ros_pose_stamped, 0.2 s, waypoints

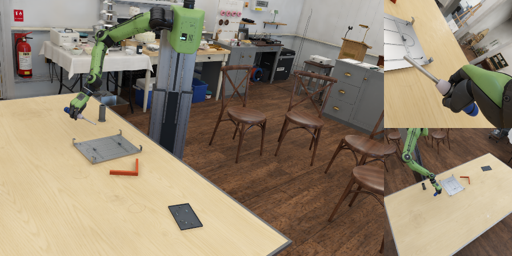R 242 -578 858, -14 -23 -96, 85 -52 0, 4, tips 15 38 123, 24 58 124, 5 57 123, -10 43 56. Base. Camera 2054 -379 1657, -89 23 -40, 18 97 15
pose: {position: {x: 0.2417, y: -0.5776, z: 0.8584}, orientation: {x: 0.864, y: 0.484, z: -0.118, w: 0.067}}
gripper: {position: 0.0045}
thumb: {thumb_x: 0.0154, thumb_y: 0.0380, thumb_z: 0.1226}
index: {index_x: 0.0237, index_y: 0.0581, index_z: 0.1240}
middle: {middle_x: 0.0049, middle_y: 0.0569, middle_z: 0.1227}
ring: {ring_x: -0.0099, ring_y: 0.0430, ring_z: 0.0559}
base: {forward: 0.0000, left: 0.0000, turn_left: 0.000}

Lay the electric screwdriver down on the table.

pose: {position: {x: 0.2325, y: -0.5814, z: 0.8561}, orientation: {x: 0.885, y: 0.446, z: -0.115, w: 0.060}}
gripper: {position: 0.0000}
thumb: {thumb_x: 0.0174, thumb_y: 0.0590, thumb_z: 0.1136}
index: {index_x: 0.0218, index_y: 0.0474, index_z: 0.1202}
middle: {middle_x: 0.0049, middle_y: 0.0471, middle_z: 0.1175}
ring: {ring_x: -0.0099, ring_y: 0.0419, ring_z: 0.0565}
base: {forward: 0.0000, left: 0.0000, turn_left: -0.001}
